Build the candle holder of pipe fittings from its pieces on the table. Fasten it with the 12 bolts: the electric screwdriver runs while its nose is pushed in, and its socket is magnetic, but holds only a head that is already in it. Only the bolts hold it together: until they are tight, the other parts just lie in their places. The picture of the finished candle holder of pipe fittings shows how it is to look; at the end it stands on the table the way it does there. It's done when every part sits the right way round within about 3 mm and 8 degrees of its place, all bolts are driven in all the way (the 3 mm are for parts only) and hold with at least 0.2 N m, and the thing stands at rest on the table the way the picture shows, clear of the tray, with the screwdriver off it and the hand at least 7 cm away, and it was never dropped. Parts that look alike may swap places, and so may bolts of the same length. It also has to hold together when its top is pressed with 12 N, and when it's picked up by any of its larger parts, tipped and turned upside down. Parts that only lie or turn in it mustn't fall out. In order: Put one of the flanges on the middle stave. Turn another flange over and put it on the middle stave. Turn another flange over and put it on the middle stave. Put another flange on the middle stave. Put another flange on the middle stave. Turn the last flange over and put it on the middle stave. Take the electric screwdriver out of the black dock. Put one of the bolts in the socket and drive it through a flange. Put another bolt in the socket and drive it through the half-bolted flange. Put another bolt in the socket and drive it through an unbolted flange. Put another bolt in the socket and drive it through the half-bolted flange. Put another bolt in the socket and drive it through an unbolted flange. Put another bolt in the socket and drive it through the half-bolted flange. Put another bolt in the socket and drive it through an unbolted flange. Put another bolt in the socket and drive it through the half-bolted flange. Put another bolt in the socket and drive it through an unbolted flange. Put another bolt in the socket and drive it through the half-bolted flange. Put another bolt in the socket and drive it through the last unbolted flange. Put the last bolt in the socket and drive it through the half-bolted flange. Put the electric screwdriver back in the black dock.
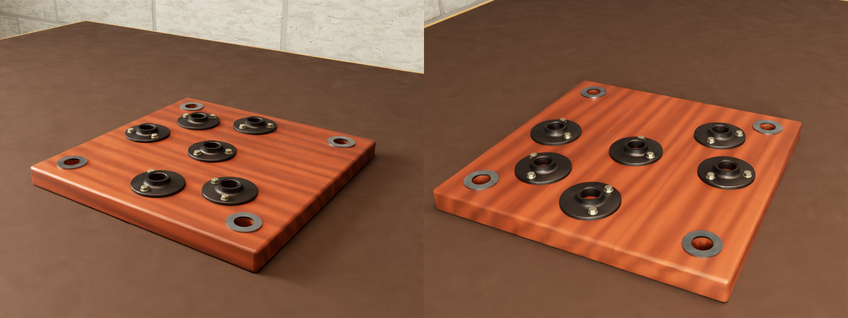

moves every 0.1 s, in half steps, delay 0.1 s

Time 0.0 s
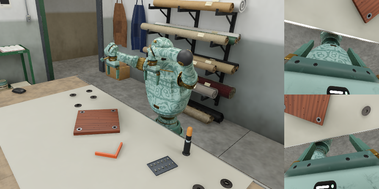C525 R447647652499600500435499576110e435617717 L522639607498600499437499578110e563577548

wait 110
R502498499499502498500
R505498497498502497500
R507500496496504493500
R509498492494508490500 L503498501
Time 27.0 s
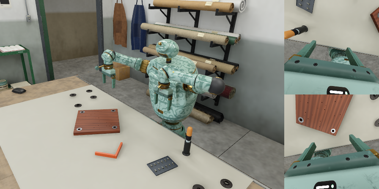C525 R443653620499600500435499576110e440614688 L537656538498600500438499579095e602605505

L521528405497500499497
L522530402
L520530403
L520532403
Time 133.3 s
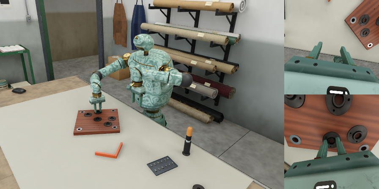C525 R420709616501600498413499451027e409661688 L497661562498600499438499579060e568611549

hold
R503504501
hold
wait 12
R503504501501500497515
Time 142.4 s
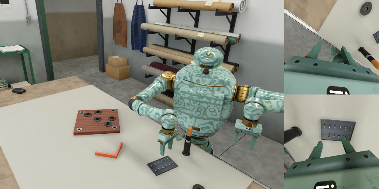C525 R535693489501600498425499434060e490646548 L626666462499600499411500545064e694612478

R446442562503560501500 L426548469498500501504
R444440563503560501500 L426550469
R446440562502560499500 L427552471498500501504
R447442561502560499500 L427552471
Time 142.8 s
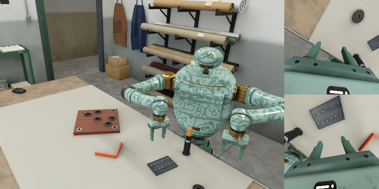C525 R523680503500600498403500474060e479633562 L610677455500600499411500545070e677617471

R447444561503560501500e471456570 L426552469499500503503
R446444559503558501500 L426550469
R448446553503554501500 L429548470
R456456544503546501500 L433548472
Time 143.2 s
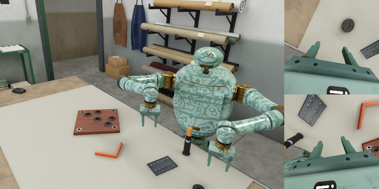C525 R511668516499600498402500519060e474624578 L594689448499600500411499545073e660625468

R468466532500534500500 L436546473497500502503
R478478522500522500500 L446536476
R486486515502514499500 L459524482
L475516489
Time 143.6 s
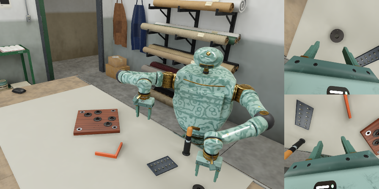C525 R505662523499600499409500541060e473620585 L581698443499600499411499545076e645631469

R499498503501502502500 L484510493
L491504496
hold
hold
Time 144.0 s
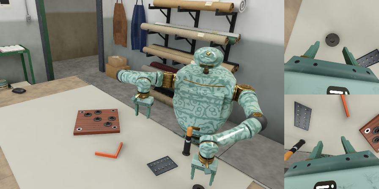C525 R504662524499600500410499543060e473620585 L578700441499600499411499545076e643633470

hold
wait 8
L501502502
L501518502
L500536500500500500503
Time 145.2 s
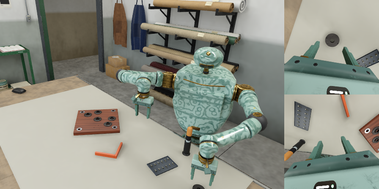C525 R504662524499600499410499543060e473620585 L578701441498600499411499545076e643634470

L498542501
L497542502500500500495
R501498502 L498536501
L501528502
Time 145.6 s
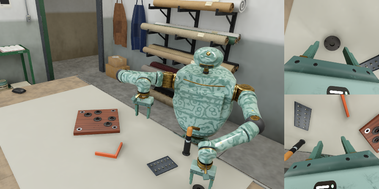C525 R504662524499600500410499543060e473620585 L577711441499600499411499545074e640639471

L503518501
L501514502
L499508503
L499504503
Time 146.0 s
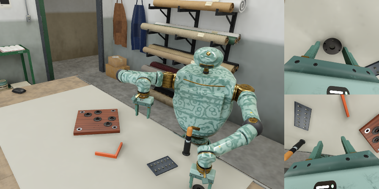C525 R504661524499600499410499543060e473620585 L577715441499600499411499545074e640641472

hold
hold
L500498500500500500460
L500498500500500500460
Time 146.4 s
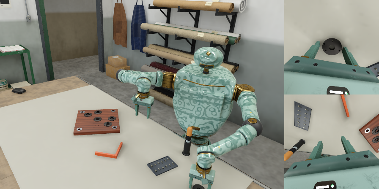C525 R504661524499600500410499543060e473620585 L577715442499600499411499545068e640642472

L500500500500500500460
L501498502500500500490
L501498502500500500490
L500498500500500500490
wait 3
